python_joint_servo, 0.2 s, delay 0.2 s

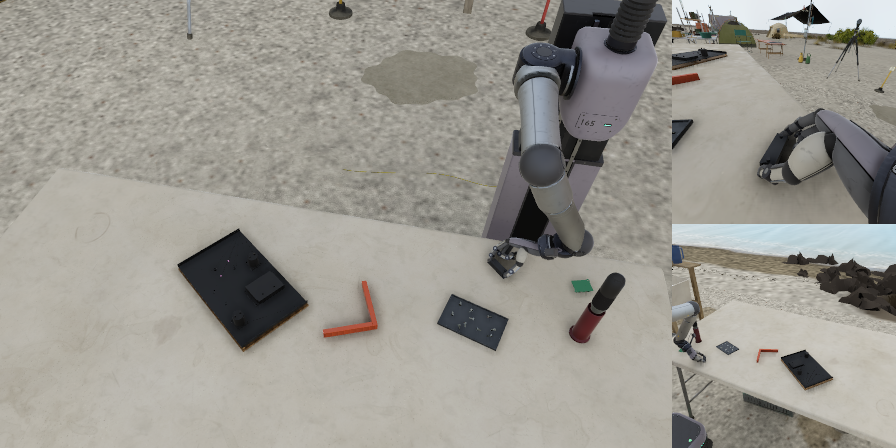R joints 84 0 32 96 89 87 71, 341 -154 12, 48 -52 -71, -72 -69 1, 31, tips 13 8 105, 13 66 105, 5 37 55, -9 36 49. Torso joints 815. Base. Camera 1227 -378 1125, -64 -15 -76, -22 98 -1
arm.servo_j([1.472, -0.001, 0.552, 1.675, 1.552, 1.527, 1.238])
arm.gripper.move(0.031)
arm.move_thumb(0.013, 0.008, 0.105)
arm.move_index(0.013, 0.066, 0.105)
arm.move_middle(0.005, 0.037, 0.055)
arm.move_ring(-0.009, 0.036, 0.049)
torso.move(0.815)
base.move(0.000, 0.000, 0.000)

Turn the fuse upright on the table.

arm.gripper.move(0.035)
arm.move_thumb(0.012, 0.008, 0.105)
arm.move_index(0.013, 0.072, 0.105)
arm.move_middle(0.005, 0.037, 0.063)
arm.move_ring(-0.009, 0.034, 0.056)
